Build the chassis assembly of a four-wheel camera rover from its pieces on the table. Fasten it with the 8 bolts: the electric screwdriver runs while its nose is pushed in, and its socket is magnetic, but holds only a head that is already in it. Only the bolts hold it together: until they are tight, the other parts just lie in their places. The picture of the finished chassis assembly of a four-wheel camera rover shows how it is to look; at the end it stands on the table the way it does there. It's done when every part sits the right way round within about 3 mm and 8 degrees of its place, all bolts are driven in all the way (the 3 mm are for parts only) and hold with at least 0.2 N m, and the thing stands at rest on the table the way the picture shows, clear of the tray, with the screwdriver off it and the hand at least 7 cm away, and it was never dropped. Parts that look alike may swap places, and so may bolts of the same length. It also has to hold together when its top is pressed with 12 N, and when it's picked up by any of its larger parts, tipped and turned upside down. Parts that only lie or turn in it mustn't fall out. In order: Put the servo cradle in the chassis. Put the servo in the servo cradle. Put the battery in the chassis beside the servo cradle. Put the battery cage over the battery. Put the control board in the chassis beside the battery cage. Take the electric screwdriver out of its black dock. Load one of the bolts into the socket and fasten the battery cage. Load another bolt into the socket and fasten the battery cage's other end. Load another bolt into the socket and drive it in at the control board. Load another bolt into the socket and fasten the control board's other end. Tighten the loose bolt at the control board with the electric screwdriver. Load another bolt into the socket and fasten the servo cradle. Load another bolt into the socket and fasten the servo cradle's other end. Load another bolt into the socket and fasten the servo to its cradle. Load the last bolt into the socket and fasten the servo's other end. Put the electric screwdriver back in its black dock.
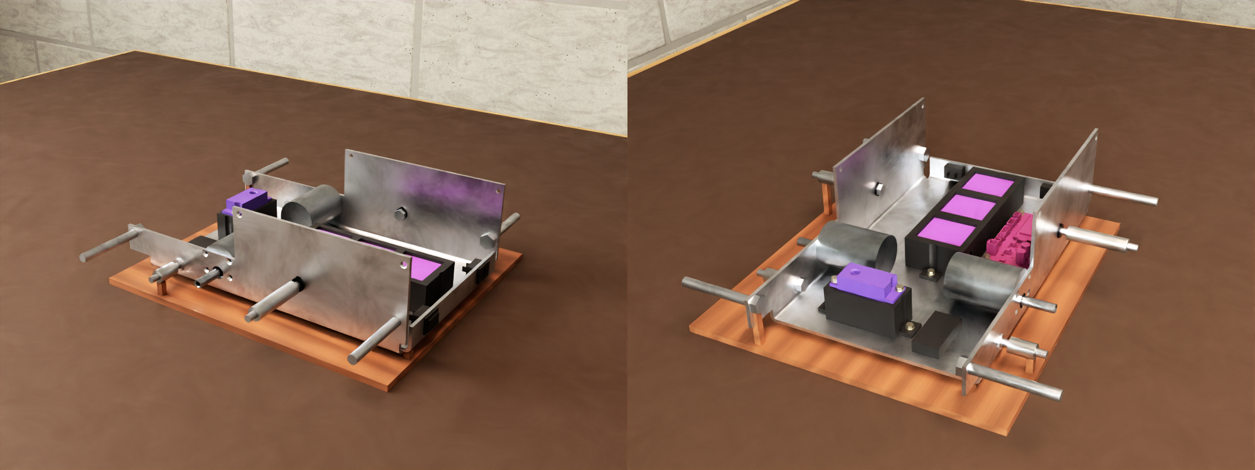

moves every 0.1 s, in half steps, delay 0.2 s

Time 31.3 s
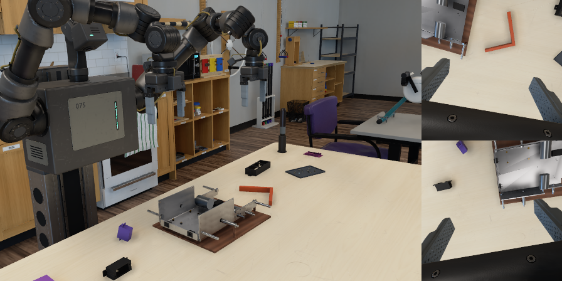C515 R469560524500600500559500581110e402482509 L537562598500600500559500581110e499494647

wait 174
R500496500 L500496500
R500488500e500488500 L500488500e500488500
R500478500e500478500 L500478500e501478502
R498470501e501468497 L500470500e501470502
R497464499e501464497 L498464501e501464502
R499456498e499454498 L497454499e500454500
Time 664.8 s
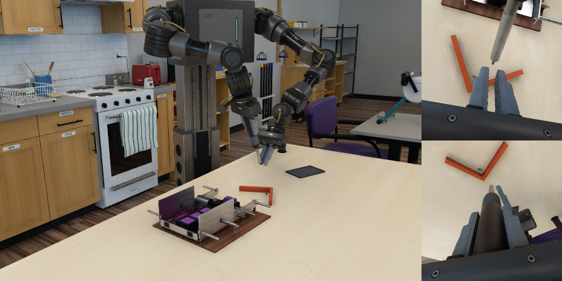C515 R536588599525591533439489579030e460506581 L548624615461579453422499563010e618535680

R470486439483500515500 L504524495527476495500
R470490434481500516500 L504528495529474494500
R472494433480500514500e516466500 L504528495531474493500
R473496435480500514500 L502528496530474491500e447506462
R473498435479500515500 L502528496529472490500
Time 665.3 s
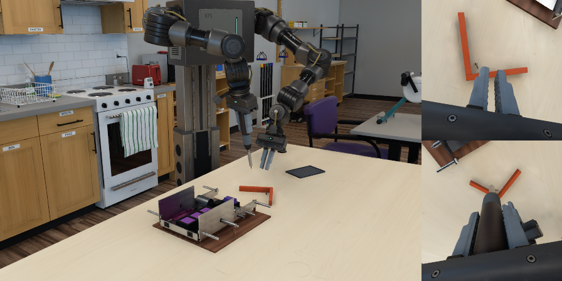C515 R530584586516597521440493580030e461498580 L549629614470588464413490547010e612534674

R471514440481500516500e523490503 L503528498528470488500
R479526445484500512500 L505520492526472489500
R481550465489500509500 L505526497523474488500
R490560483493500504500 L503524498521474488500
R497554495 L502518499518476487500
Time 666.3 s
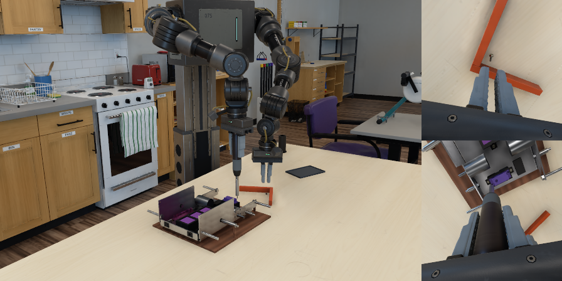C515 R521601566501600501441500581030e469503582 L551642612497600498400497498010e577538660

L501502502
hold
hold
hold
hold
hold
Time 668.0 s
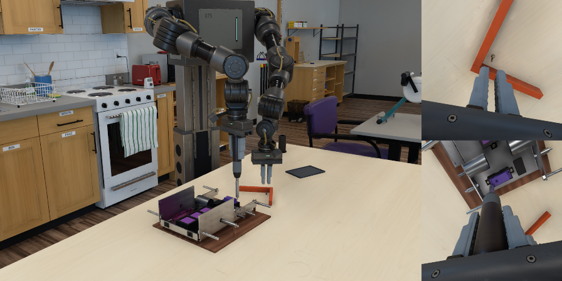C515 R521602566501600501441500581030e469504582 L551642612499600501400499494010e570538659

hold
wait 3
R501498502498500501500
R500500504
R501504506499500503500
R499504503
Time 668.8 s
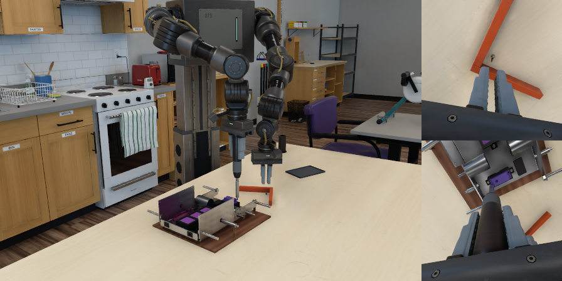C515 R521602567501600500441500581030e469504582 L551642612499600501400499494010e570538659

R500504500
R498504501
hold
R497498502
R497498499
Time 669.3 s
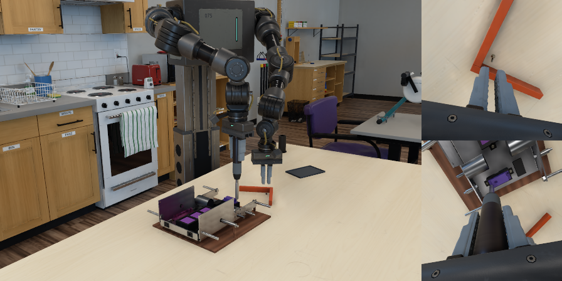C515 R521604567499600500441499581030e470505583 L551642612499600501400499494010e570538659

R499498498
R502498499
R503498501
R502498503
R500500504
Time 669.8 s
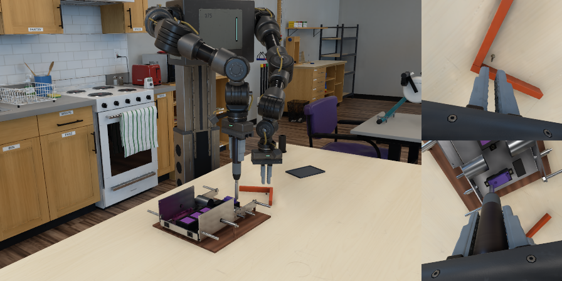C515 R521604567499600501441499581030e470505583 L551642612499600500400499494010e570538659

R498500501
hold
R497498499
R500500500
hold
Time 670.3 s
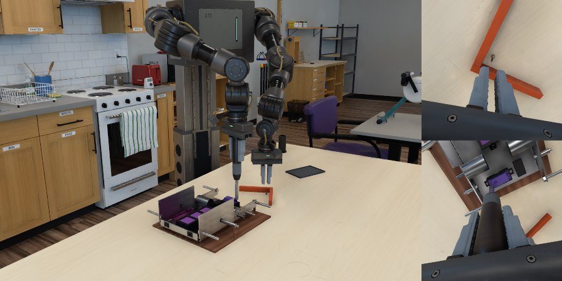C515 R521604567500600500441500581030e470505583 L551642612499600501400499494010e570538659

hold
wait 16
R501500502
R501504502
R501506502
R501506502
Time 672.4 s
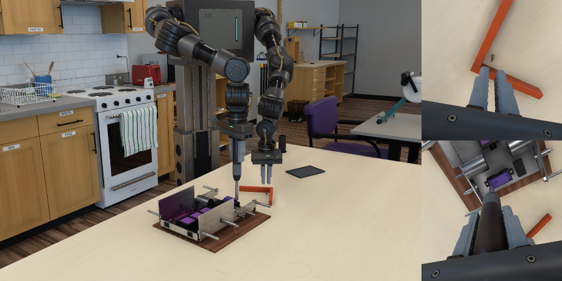C515 R521605567499600500441499581030e470505583 L551642612499600500400499494010e570538659

R501510502
R500510500
R500510500
hold
hold
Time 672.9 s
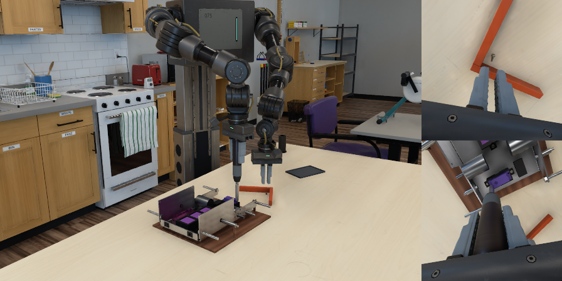C515 R521605567499600500441499581030e471506583 L551642612499600500400499494010e570538659

hold
hold
hold
R498508501
hold
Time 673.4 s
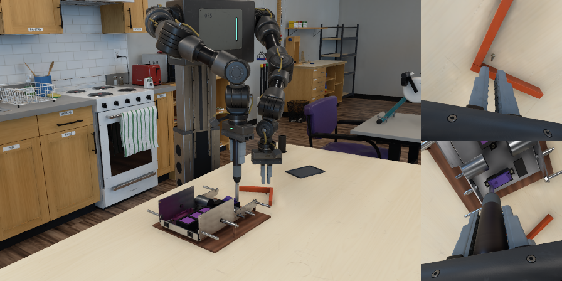C515 R521606567500600500441500581030e471507583 L551642612499600500400499494010e570538659

hold
R501508502500500500500
hold
hold
hold
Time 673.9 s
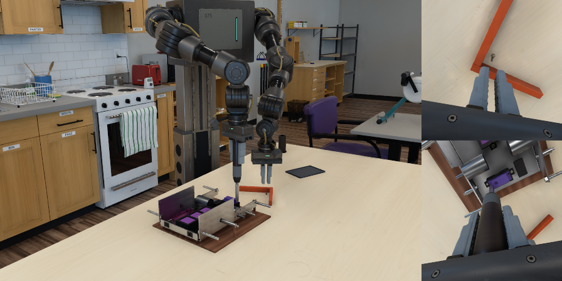C515 R521606567500600500441500581030e471507583 L551642612499600500400499494010e570538659

hold
hold
hold
hold
R501508502
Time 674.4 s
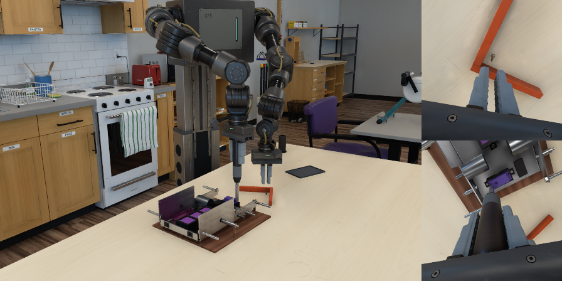C515 R521606567499600500441500581030e471507583 L551642612499600500400499494010e570538659

hold
hold
R500508500
hold
hold
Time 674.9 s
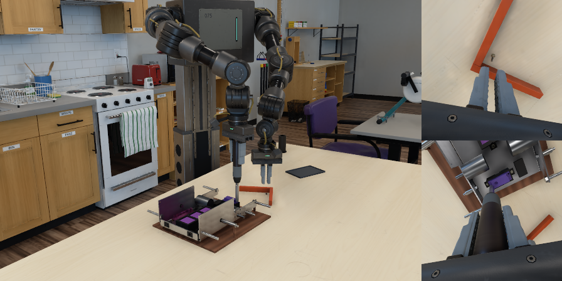C515 R521606567499600500441500581030e471507583 L551642612499600500400499494010e570538659

hold
hold
R498506501
hold
R499508503
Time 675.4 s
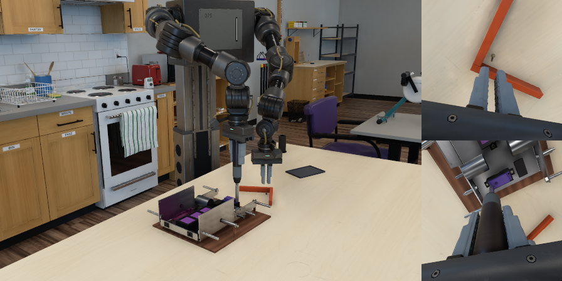C515 R521607567499600500441500581030e471507583 L551642612499600500400499494010e570538659

hold
hold
hold
R500508500
hold
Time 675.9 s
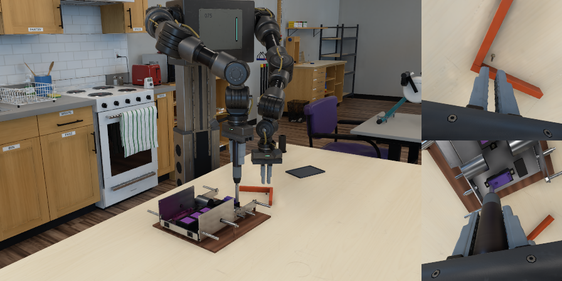C515 R521607567500600500441500581030e471507583 L551642612499600500400499494010e570538659

hold
hold
hold
hold
hold
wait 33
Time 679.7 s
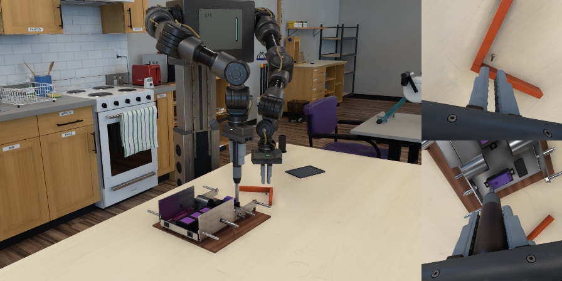C515 R521607567500600500441500581030e471507583 L551642612499600500400499494010e570538659

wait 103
R500498500 L501500497500494500500
R502486499 L501502497500486500500
R502470499 L501502497500476500500
R502450499 L501500497500466500500
R501446502e493460492 L500498500499456498500
R502452503 L500498500499448498500e501508502
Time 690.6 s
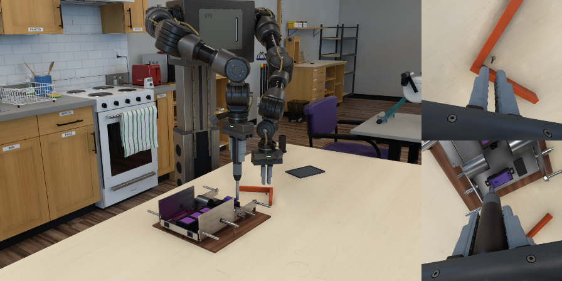C515 R521604567500600500441500581030e470505583 L551643612499600500401499484010e570538659

R501464502 L501498497500442500500
R500476500 L500498496500440500500
R502486499 L500498496500440500500
L498500497500442500500
L499500498500444500500
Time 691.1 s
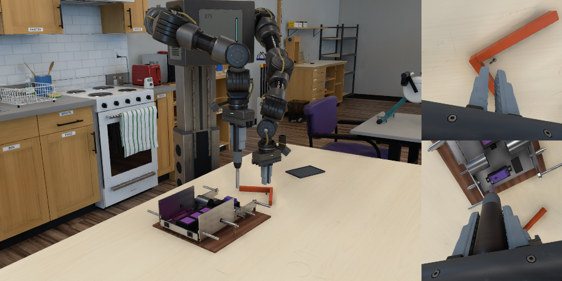C515 R522593567500600500441500581030e469498581 L551642611500600500423500436010e569540659

L498498497500446500500
L498498497500450500500
L496500498500458500500
L499500498500466500500
L499498498500472500500
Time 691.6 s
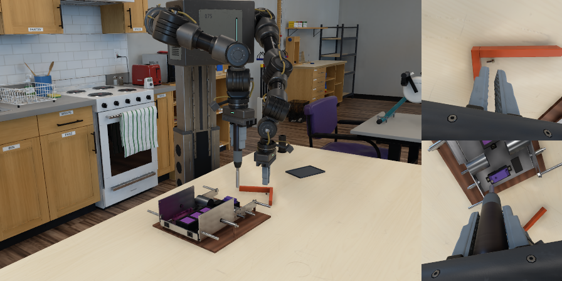C515 R522593567500600500441500581030e469498581 L551642610500600500463500407010e567541660

L500498500500480500500
L500500500500488500500
L502500499500494500500
hold
hold
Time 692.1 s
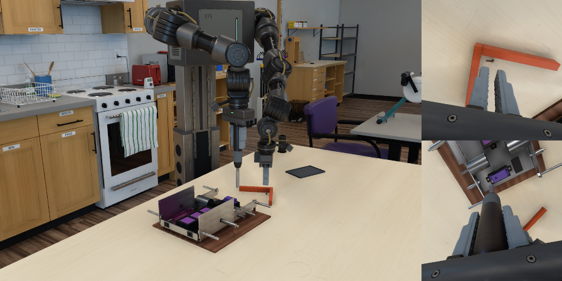C515 R522593567500600500441500581030e469498581 L551642609500600500483500402010e566541660

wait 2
L501500502
R502498503 L502500503500498500500 B500500498
R505498504500498500500 L504500507 B501500495
R506498506 L503498510500498500500 B502500491
R509496507500498500500 L504500511500498500500 B503500488
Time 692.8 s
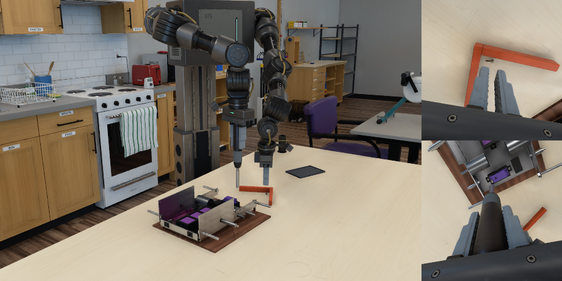C515 R522593567500600500441500581030e469498582 L551642609500600500483500401010e566541660

R513498511500496500500 L507500512500496500500 B504500485
R519498512500496500500 L512500516500496500500 B505500483
R524498513500496500500 L517500520500496500500 B505500481
R530496515500494500500 L521500523500494500500 B505500479
R534496517500492500500 L523500523500492500500 B505500478
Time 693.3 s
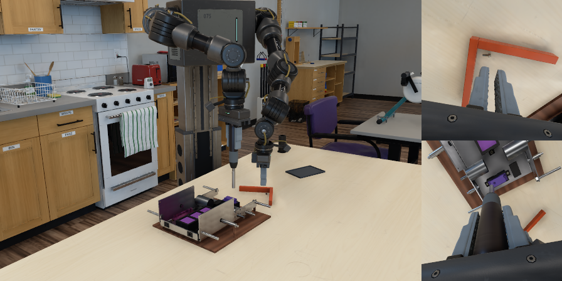C515 R518593566500600500443500582030e466498582 L549642608500600500481500402010e572544657

R536498518500492500500 L524500525500492500500 B506500478
R539498519499492498500 L525500527500492500500 B506500478
R541498518499492498500 L527500526500492500500 B505500479
R540498516500492500500 L530500526500492500500 B505500481
R540496516500492500500 L527500526501492502500 B505500482
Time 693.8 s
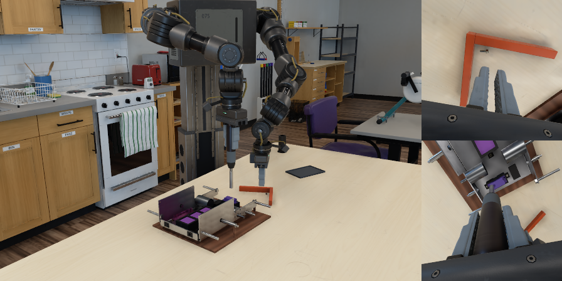C515 R516593566500600500444500583030e464499584 L547642607500600500479500402010e580547653

R537496515500492500500e538494510 L528500523501492502500 B504500484
R533498513500492500500 L523500519500492500500e530506515 B503500487
R531498512500494500500 L522498517500494500500 B503500490
R524498509500496500500 L518500515500496500500 B502500493
R523494503498496501500 L514498508500496500500 B501500496
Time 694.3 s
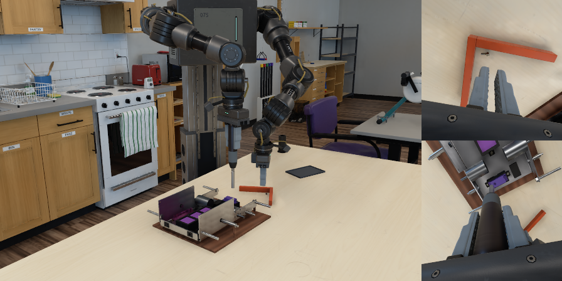C515 R518593566500600500443500582030e466499586 L548642608500600500481500402010e586549650

R516498504498496501500 L512502509500496500500
R515498505 L510500508
R511496503500498500500 L508498505500498500500
hold
R500498500 L500500500
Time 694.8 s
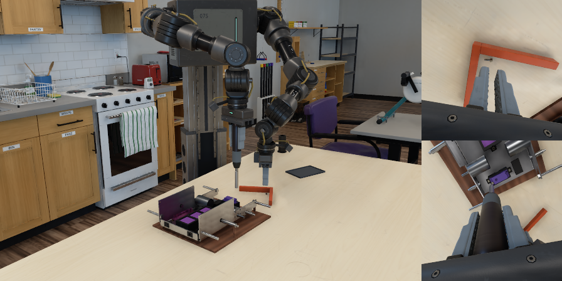C515 R521593567499600500442500581030e469499587 L551642609500600500482500402010e590551650

L501500502
R500498500
L500500500
hold
R498498501
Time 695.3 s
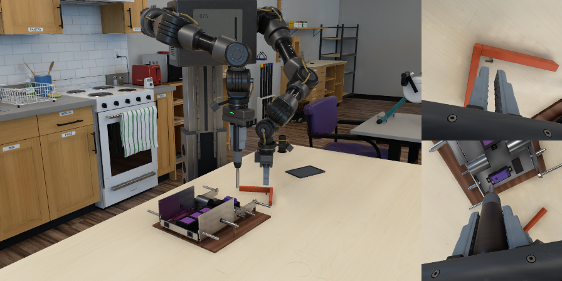C515 R522593566499600500441500581030e470499588 L551642609500600500483500401010e591551651

R500498500
hold
hold
hold
hold
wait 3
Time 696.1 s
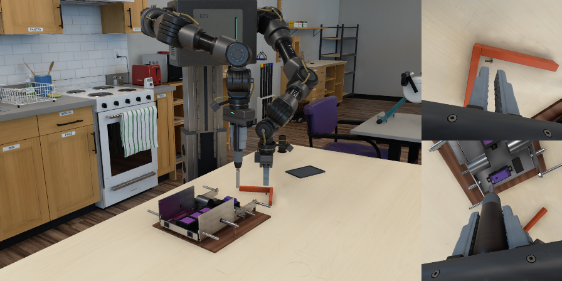C515 R522593566499600500441500581030e471499588 L551642609500600500483500401010e591551651

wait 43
L501506502
L501516502
L499524503
L498524501
L500526500
L500526500
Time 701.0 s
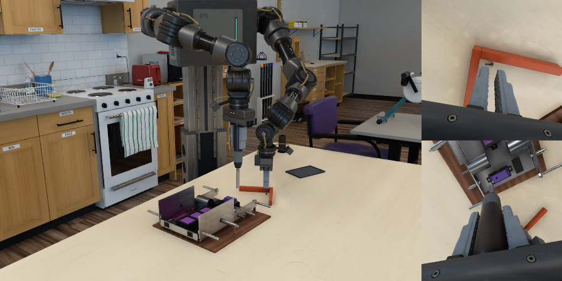C515 R522593566499600500441500581030e471499588 L551646609500600500483500401010e590552651

L499522503
L499518503
L501510502
L500504500
hold
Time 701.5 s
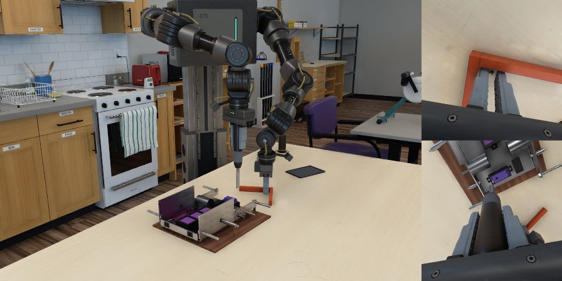C515 R522593566499600500441500581030e471499588 L551652609500600500483500401010e586554652

hold
hold
L498500501500500500497
L500500500500500500507
L500500500500500500497
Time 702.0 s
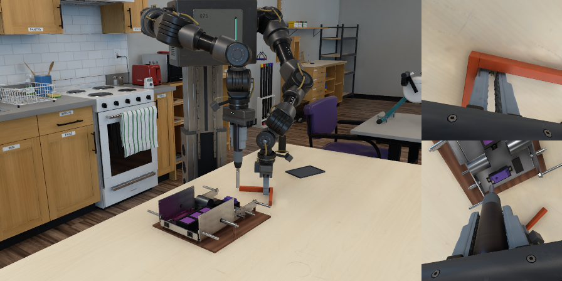C515 R522593566499600500441500581030e471499588 L551652609500600500483500401010e586554652

hold
hold
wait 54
L497500499
L492500498
L488498496
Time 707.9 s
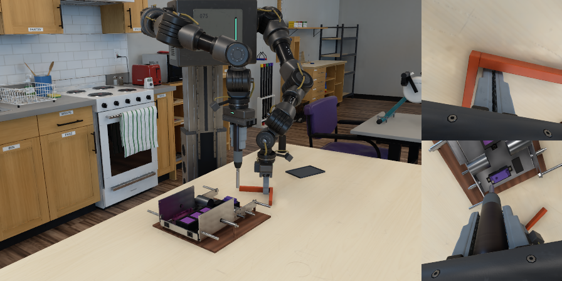C515 R522593566499600500441500581030e471499588 L551652609500600500483500401002e586554652

L484498493
L485500490
L483500491
L484500493
L487500494
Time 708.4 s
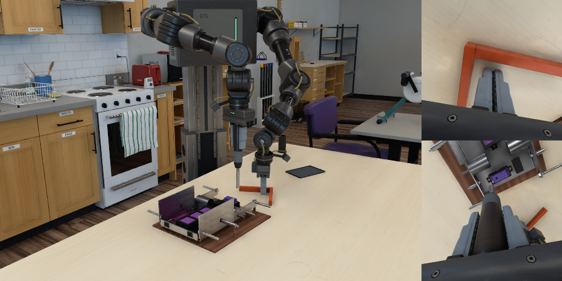C515 R522593566499600500441500581030e471499588 L548652608500600500483500401002e583553650

L493500497
L495500499498500501507
hold
L501500502500500500500
hold
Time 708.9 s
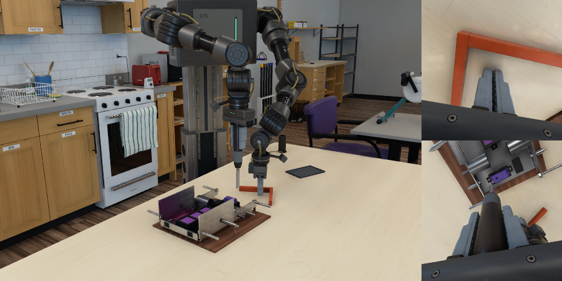C515 R522593566499600500441500581030e471499588 L545652606500600500483500401002e580553649

hold
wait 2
L500498500
L498492501
L497480499500504500500
L498476501500518500500
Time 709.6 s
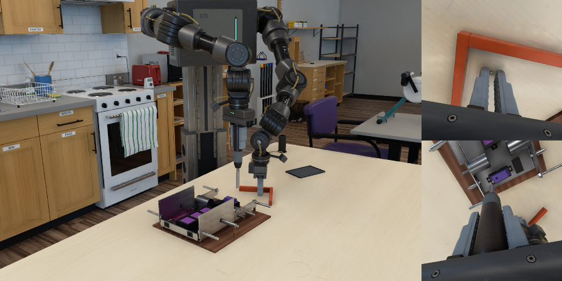C515 R522593566499600500441500581030e471499588 L545652606500600500483500401009e580553649

L501482502500538500500
L503490505500552500500
L503494505500558500500
L501498506500560500500
L502498503500560500500
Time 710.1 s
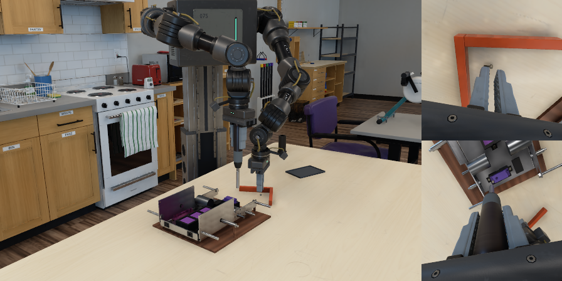C515 R522593566499600500441500581030e471499588 L545647607500600500459500409009e583551648

L501498506500560500500
L500498504500560500500
L500500504500558500500
L500500504500558500500
L500498504498558501500
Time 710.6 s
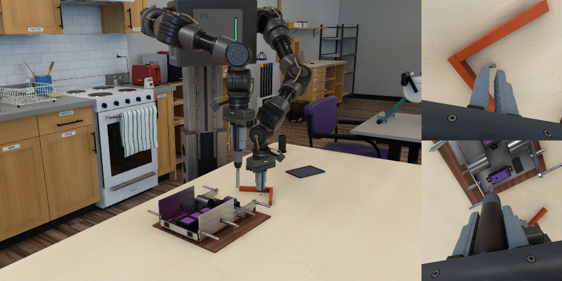C515 R522593566499600500441500581030e471499588 L546647608500600500417500444009e584547645

L500498504498558501500
L501500506500556500500
L500498504500550500500
L500498504500540500500
L501500502500528500500
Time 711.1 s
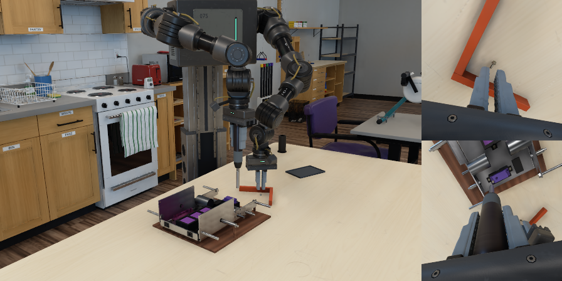C515 R522593566499600500441500581030e471499588 L546647609500600500400500494009e585544643

L501500502500514500500
L501500502500506500500
hold
hold
hold
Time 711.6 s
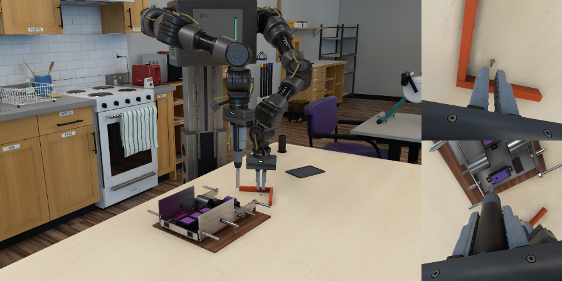C515 R522593566499600500441500581030e471499588 L546647610500600500402500517009e585542642

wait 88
L498502501500498500500
L499516503500494500500
L500526504500494500500
L502524503
L501516502
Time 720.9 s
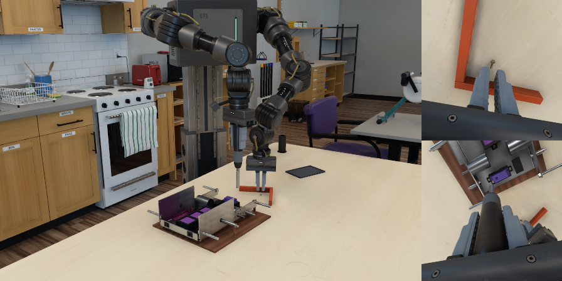C515 R522593566499600500441500581030e471499588 L546649610500600500401500515009e584543642

L498510501
L500506500
L500502500
hold
L498500501500500500491
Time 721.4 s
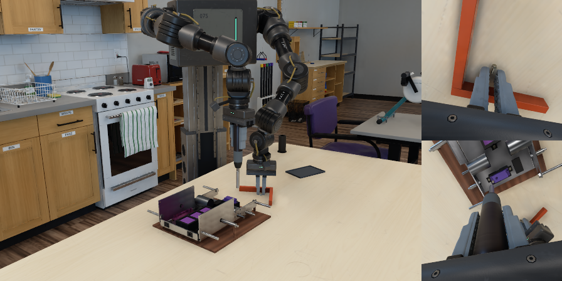C515 R522593566499600500441500581030e471499588 L546653610500600500401500514009e582545643

hold
hold
hold
hold
hold
hold
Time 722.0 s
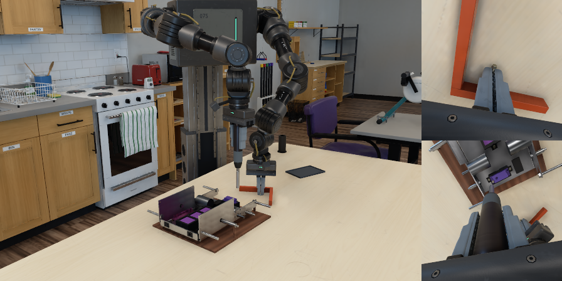C515 R522593566499600500441500581030e471499588 L546653610500600500401500514002e582545643

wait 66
L500496500
L501486502
L501474502
L503460501495502503500
L504452502489508509500
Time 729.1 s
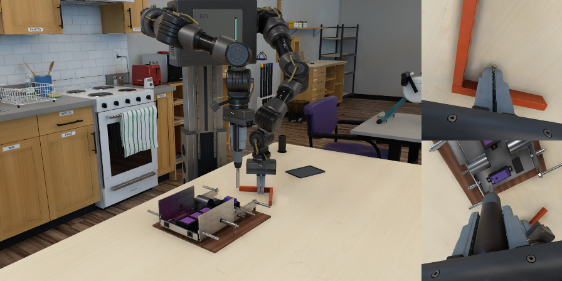C515 R522593566499600500441500581030e471499588 L546651610500600500401500514002e583545643

L504450502480514514500
L503454505472520519500
L501462506467524522500
L501470506465524523500
L500476504466522521500
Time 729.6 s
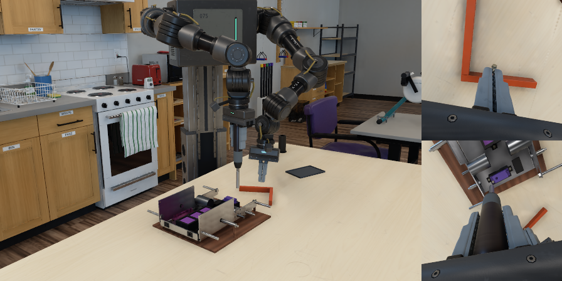C515 R522593566499600500441500581030e471499588 L547639611488598484404492527002e601540646

L500478507465520519500e567500553
L500478504464520517500
L500480504464520514500
L501484506464518514500
L502486508466516513500
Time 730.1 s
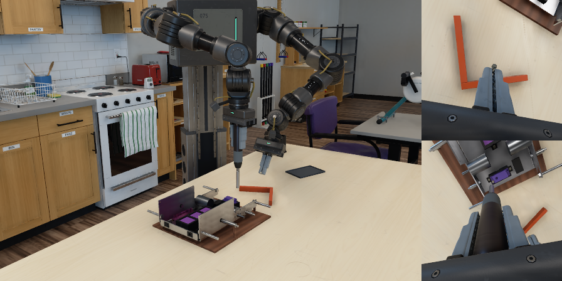C515 R522593566499600500441500581030e471499588 L547632612466585460413489548002e620539659

L504486507467512511500
L502488503470510509500
L502492503476510507500
L500494504480508505500
L499496503486504504500
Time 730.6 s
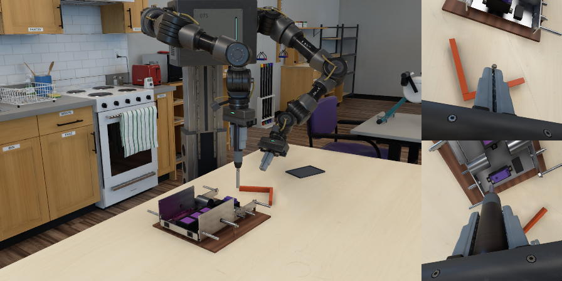C515 R522593566499600500441500581030e471499588 L548628613453567443421496561002e628543672

L501498502492502502500
hold
L501498502498500501500
L498500501
L498500501
